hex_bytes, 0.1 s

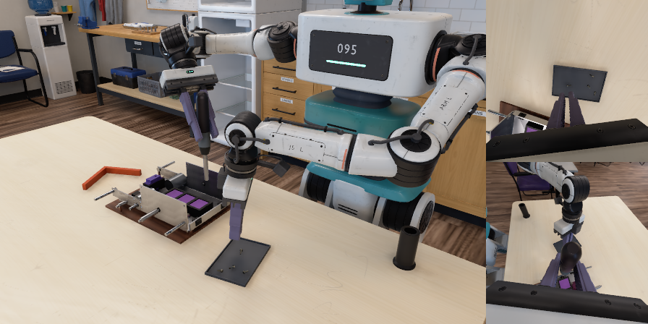R -90 328 872, 31 77 -57, -88 0 -48, 30. L -23 518 747, -8 99 13, -17 11 -98, 10. Base. Camera 577, 0 42 91, 100 1 0

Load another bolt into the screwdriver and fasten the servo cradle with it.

800800800800800800FFF80680E7F87AD8046A5EBF800800800
